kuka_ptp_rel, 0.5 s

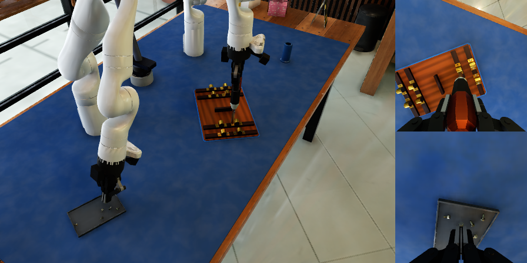R joints -1 35 28 132 19 11 87, 339 -552 805, -5 -34 -94, 99 -15 0, 2. L joints 44 38 4 70 -1 71 119, 484 -44 967, 3 1 -100, 35 -94 0, 30. Camera 875 -877 1617, -40 60 -70, 83 55 0

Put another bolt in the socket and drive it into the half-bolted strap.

R: GRIP(0.0)
L: PTP_REL {A1 0.03, A2 0.27, A3 -0.01, A4 -0.48, A5 0.00, A6 0.21, A7 -0.06}
L: GRIP(0.3)
